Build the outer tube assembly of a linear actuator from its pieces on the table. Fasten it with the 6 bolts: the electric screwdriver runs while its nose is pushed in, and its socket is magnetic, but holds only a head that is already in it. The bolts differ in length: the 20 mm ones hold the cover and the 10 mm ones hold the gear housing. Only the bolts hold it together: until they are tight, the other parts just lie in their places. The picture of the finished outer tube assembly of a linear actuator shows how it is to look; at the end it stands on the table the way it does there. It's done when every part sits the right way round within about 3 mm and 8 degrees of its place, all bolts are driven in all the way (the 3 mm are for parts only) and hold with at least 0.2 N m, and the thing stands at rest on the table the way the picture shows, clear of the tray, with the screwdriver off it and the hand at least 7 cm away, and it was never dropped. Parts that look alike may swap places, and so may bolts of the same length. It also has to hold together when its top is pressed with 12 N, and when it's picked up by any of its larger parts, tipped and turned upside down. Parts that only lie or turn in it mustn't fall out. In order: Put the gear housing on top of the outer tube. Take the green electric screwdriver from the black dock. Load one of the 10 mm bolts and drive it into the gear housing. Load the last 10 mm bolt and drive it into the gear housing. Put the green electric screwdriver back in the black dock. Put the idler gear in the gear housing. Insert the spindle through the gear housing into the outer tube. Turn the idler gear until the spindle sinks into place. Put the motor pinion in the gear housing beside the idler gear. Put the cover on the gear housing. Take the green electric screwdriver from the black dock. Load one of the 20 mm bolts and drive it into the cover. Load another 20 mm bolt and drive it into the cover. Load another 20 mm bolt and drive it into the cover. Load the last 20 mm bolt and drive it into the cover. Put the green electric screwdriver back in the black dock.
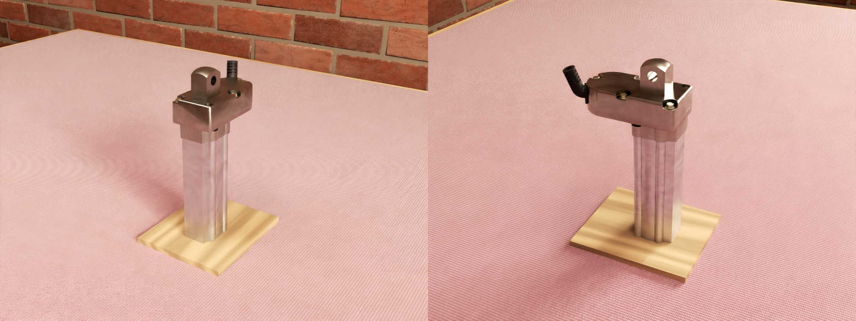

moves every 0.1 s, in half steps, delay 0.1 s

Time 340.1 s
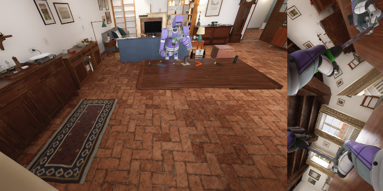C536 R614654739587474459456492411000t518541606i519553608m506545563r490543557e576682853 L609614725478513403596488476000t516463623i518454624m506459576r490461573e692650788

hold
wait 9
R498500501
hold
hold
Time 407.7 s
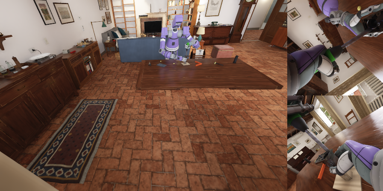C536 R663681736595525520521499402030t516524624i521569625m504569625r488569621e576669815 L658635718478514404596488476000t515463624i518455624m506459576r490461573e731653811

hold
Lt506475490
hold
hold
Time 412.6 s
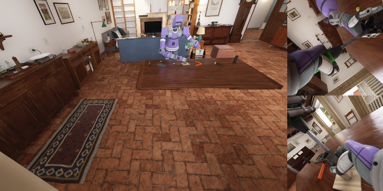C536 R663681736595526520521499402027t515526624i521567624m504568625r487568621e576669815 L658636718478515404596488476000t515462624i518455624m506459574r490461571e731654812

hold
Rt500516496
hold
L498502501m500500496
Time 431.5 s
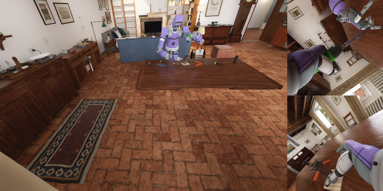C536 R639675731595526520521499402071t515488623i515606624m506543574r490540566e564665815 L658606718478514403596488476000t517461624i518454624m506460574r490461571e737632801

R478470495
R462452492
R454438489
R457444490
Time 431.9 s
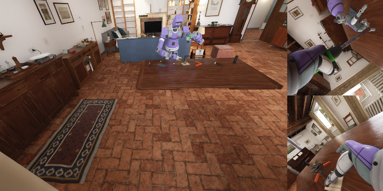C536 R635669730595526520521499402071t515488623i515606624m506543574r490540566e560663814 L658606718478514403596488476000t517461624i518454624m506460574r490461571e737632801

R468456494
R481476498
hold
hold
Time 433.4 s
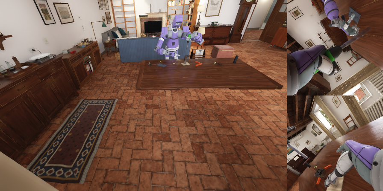C536 R628659728594526520521499402071t515488623i515606624m506543574r490540566e555659813 L658606718478514403596488476000t517461624i518454624m506460574r490461571e737632801

R516504510483488515500
R520506513477482520500
R526506516469476524500
R527510518461470530500e502478477 Lt504472487
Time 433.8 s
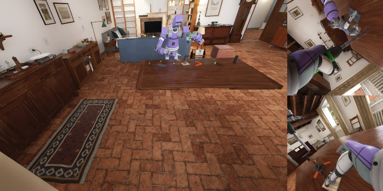C536 R631661731588541526533488406071t515488623i515606624m506543574r490540566e555657811 L658606718478514403596488476000t517461624i518454624m506460574r490461571e737632801

R525514519457466535500
R521516521450460538500e503470470
R520518522446454540500
R514518520441448543500e506462468
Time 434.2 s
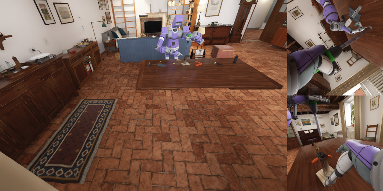C536 R636665735566570527561471426071t515488623i515606624m506543574r490540566e556652805 L658606718478514403596488476000t517461624i518454624m506460574r490461571e737632801

R508520516439442544500
R499520512438438542500e507456465
R492520511437430544500
R478520511440426545500e505450469
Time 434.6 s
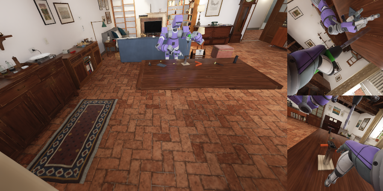C536 R635671738531594510593472475071t515488623i515606624m506543574r490540566e558644799 L658606718478514403596488476000t517461624i518454624m506460574r490461571e737632801

R469520509448422544500e503446470
R455516504451416544500e504442471
R451510500457412544500e507444474
R446500495465414542500e508444476
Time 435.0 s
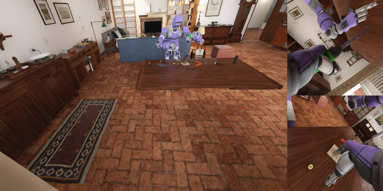C536 R628675738505599484595501531071t515488623i515606624m506543574r490540566e559633792 L658606718478514403596488476000t517461624i518454624m506460574r490461571e737632801

R438500497476414541500e505444479
R422500505489414541500e501442484
R410498516503420538500e496446488
R402492517513426536500e495446494
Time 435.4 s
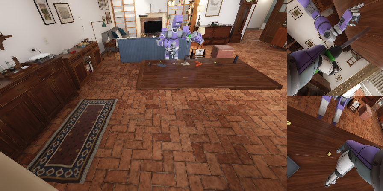C536 R611675738492593464546536581071t515488623i515606624m506543574r490540566e560621788 L658606718478514403596488476000t517461624i518454624m506460574r490461571e737632801

R402486519520432531500e496448496
R407478519524440526500e496450497
R414474520527448522500e496456497
R422472518528456520500e497462499
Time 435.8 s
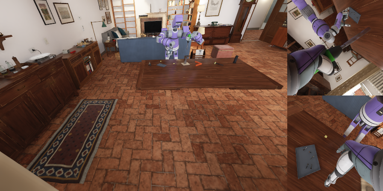C536 R590671742488595472495528596071t515488623i515606624m506543574r490540566e558611787 L658606718478514403596488476000t517461624i518454624m506460574r490461571e737631801

R433472518526466516500e497468499
R441470516524472513500
R453474514522478509500e498476501
R463478511518484505500 Lt505472487e501496502
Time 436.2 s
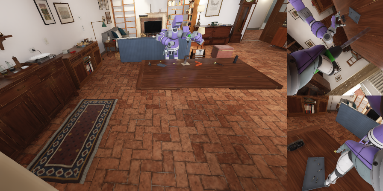C536 R576665745483598486469508595071t515488623i515606624m506543574r490540566e556604788 L658606718478514403596488476000t517461624i518454624m506460574r490461571e737632801

R473484509513490505500
R485490505508494503500
R496500504
hold
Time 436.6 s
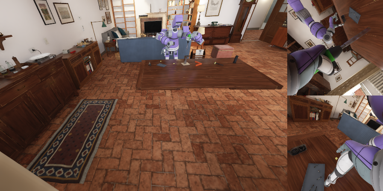C536 R571663747482598493462499593071t515488623i515606624m506543574r490540566e556600788 L658606718478514403596488476000t517461624i518454624m506460574r490461571e737632801

hold
R500500500
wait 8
R500508500
R501538497
R500582496
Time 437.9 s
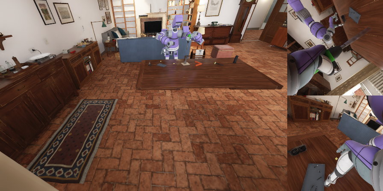C536 R571663747482598493462499593071t515488623i515606624m506543574r490540566e556600788 L658606718478514403596488476000t517461624i518454624m506460574r490461571e737632801

R499612498
R499608503
R498576505e507552501
R500534504
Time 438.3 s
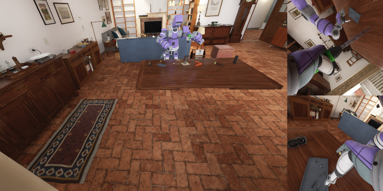C536 R571683747482598494462499593071t515488623i515606624m506543574r490540566e560612787 L658606718478514403596488476000t517461624i518454624m506460574r490461571e737632801

hold
hold
hold
hold
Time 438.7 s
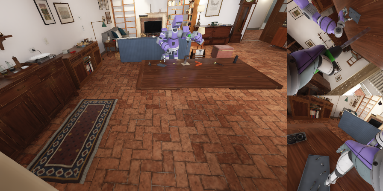C536 R571687747482598493462499593071t515488623i515606624m506543574r490540566e560616787 L658606718478514403596488476000t517461624i518454624m506460574r490461571e737632801

R500500500
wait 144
R501500497497500499500t500508501i500497501
R505500487492500497500t500514501i500491501
R508500476487502495500t500515499i500489501
R513502462477502494500t500512495i500488500
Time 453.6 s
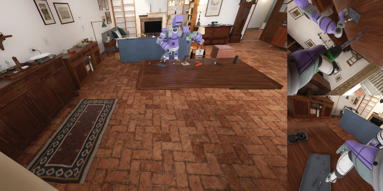C536 R571687746483598491462502593062t515495624i515601625m506543574r490540566e560615787 L658606718478514403596488476000t517461624i518454624m506460574r490461571e737632801

R515504453469502491500t500511488i500487491
R515504446465502488500t500511485i500486485
R516504443464502486500t501510487i501489484
R519504444465502488500t501511493i501491491
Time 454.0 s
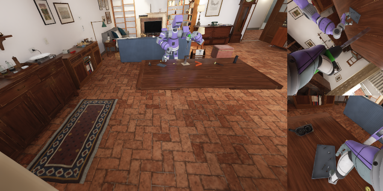C536 R575688734490594468465526590033t516514611i515580614m506543574r490540566e559615787 L658606718478514403596488476000t517461624i518454624m506460574r490461571e737632801

R519504444463502489500t501510497i501490496
R520504441461502488500t501512499i501491499
R517506440462502487500t501508500i502488500e495500503
R519506439462502487500i501495500
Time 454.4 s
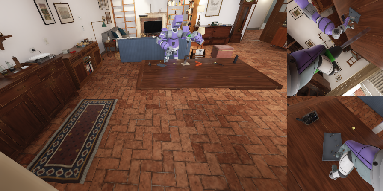C536 R580689721497583445470552580014t517527606i517569608m506543574r490540566e558616788 L658606718478514403596488476000t517461624i518454624m506460574r490461571e737632801

R522506440462502487500t501502500i501495500
R522504440462502487500t500499500
R521498443464500486500t500501498i501492497m500500499r500500498
R520490446464500486500t501510494i503485492m500500497r500500497
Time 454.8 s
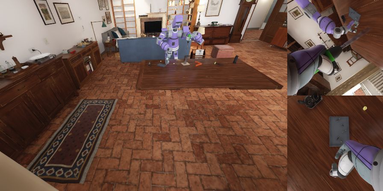C536 R585689707503566425477574564008t518530607i518563608m506543574r490540566e559617788 L658606718478514403596488476000t517461624i518454624m506460574r490461571e737632801

R520484450464500486500t502517491i504482489m500500497r500500497
R523480451463498485500t499497502i498505503m500500499r500500499
R524474450465498484500t499494505i498511507m500500503r500500503
R527468451465496484500i498511506m500500502
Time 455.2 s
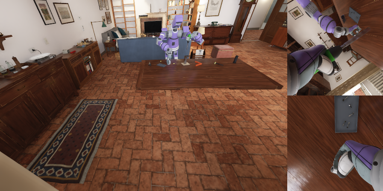C536 R590684695510544410486590542000t518536603i519554604m506543571r490540563e558620788 L658606718478514403596488476000t517461624i518454624m506460574r490461571e737632801

R529464455466496481500m500500502
R530466461466494481500
R531464464466492481500e499506503
R536460469468490480500
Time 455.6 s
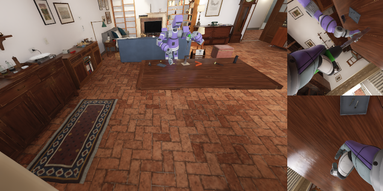C536 R597676685517519403498598519006t517532607i518562608m506543574r490540566e558622789 L658606718478514403596488476000t517461624i518454624m506460574r490461571e737632801

R540458473471488478500
R542460481473484478500
R544456485473482478500
R547460492478478478500
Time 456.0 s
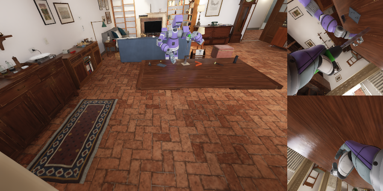C536 R606666680528495404513599499006t517532607i518562608m506543574r490540566e559623789 L658606718478514403596488476000t517461624i518454624m506460574r490461571e737632801

R551464499482476478500
R547472506487478482500
R538480510490480485500
R535482512491480487500
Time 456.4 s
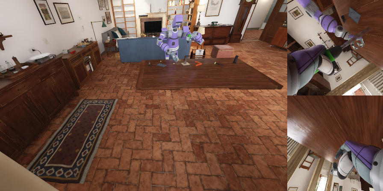C536 R617659680541479411529595491006t517532607i518562608m506543574r490540566e559621788 L658606718478514403596488476000t517461624i518454624m506460574r490461571e737632801

R536480518494476487500
R548484530497468486500e522464489
R553492539502466486500
R550498542505464488500e509492496
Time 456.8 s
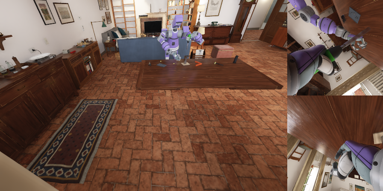C536 R625655684552471420539592493006t517532607i518562608m506543574r490540566e565608785 L658606718478514403596488476000t517461624i518454624m506460574r490461571e737632801

R547502550510462493500e505496497 Le500498500
R540512554513464496500
R534516555515466499500e506496499
R527528556518466505500e504504498
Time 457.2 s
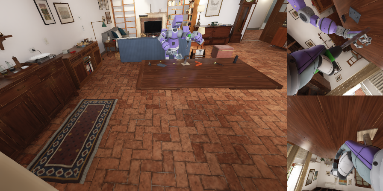C536 R636656697571473435544589513006t517532607i518562608m506543574r490540566e566606784 L658606718478514403596488476000t517461624i518454624m506460574r490461571e737632801

R520528555521468507500e502502499
R514532556522470509500
R507536555522474514500e504502500
R500538554523476515500e500504500
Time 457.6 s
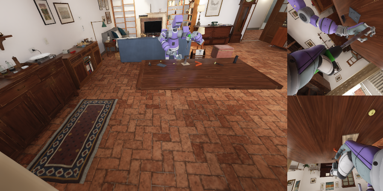C536 R641663708584485448536587533006t517532607i518562608m506543574r490540566e567606784 L658606718478514403596488476000t517461624i518454624m506460574r490461571e737632801

R492542551525478519500e502504499
R487546551526480521500e504504498
R481540547525482523500e502500499
R477544547524484526500e502504499
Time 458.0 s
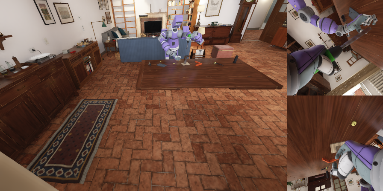C536 R639673721593508463515582555006t517532607i518562608m506543574r490540566e567607784 L658606718478514403596488476000t517461624i518454624m506460574r490461571e737632801

R472542543523486529500e502504499
R468538538523488529500
R463540538521492530500e502504499
R461534535520494531500e496504502
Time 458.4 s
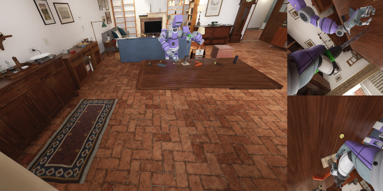C536 R632684731591533475493572569006t517532607i518562608m506543574r490540566e568608784 L658606718478514403596488476000t517461624i518454624m506460574r490461571e737632801

R457534530520494532500e498506501
R454534529519496533500e502508499
R452528526517498534500e500504500
R450524525517500534500e500504500
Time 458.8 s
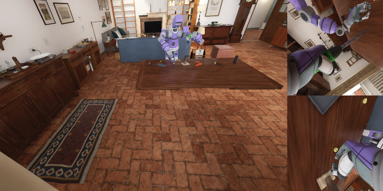C536 R622691737581556484475559577006t517532607i518562608m506543574r490540566e567609784 L658606718478514403596488476000t517461624i518454624m506460574r490461571e737632801

R449526523517500534500e500510500
R448516517513502536500e500506500
R444518517511502537500e498506501
R444516517510504538500e498508501
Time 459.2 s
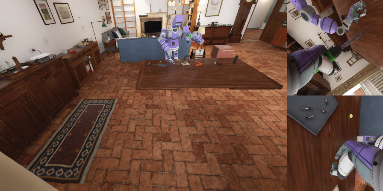C536 R610697742564577490463542583006t517532607i518562608m506543574r490540566e566610784 L658606718478514403596488476000t517461624i518454624m506460574r490461571e737632801

R443512515510506538500e496510502
R444508512508506539500e498510501
R441506511508506539500e496512502
R444500508505506538500e496510502
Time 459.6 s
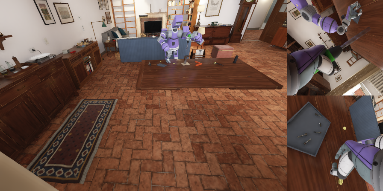C536 R598700745543590493457527586006t517532607i518562608m506543574r490540566e565612785 L658606718478514403596488476000t517461624i518454624m506460574r490461571e737632801

R443498506503508538500
R446494504502508537500e504500500
R448490503502508537500e503504501
R448490503501508538500
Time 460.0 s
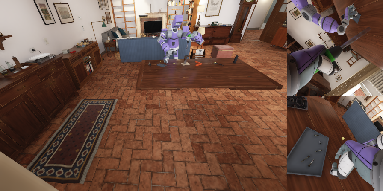C536 R583699746513599494457512589006t517532607i518562608m506543574r490540566e565613785 L658606718478514403596488476000t517461624i518454624m506460574r490461571e737632801

R448490503500508536500
R452488502499508534500
R463492502500506527500
R474494502500504518500
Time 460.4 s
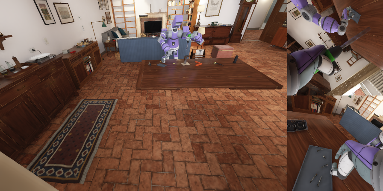C536 R572697746488599493461502592006t517532607i518562608m506543574r490540566e566613784 L658606718478514403596488476000t517461624i518454624m506460574r490461571e737632800

R487496500500502509500
R496498500500502504500
hold
hold
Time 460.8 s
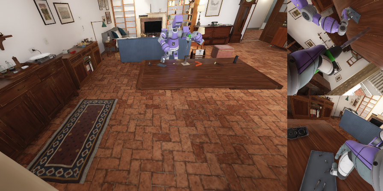C536 R569696746482598493462499593006t517532607i518562608m506543574r490540566e567613784 L658606718478514403596488476000t517461624i518454624m506460574r490461571e737632801

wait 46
R493506499500502500500
R484514495500508500500
R477522494500512500500
R475526490500512500500
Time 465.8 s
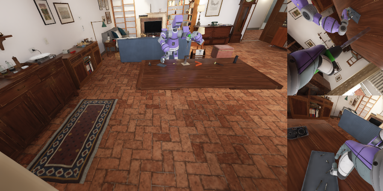C536 R567698746481598494465499593006t517532607i518562608m506543574r490540566e568615784 L658606718478514403596488476000t517461624i518454624m506460574r490461571e737632801

R480526492500508500500
R491522495498504501500
R497514499
hold
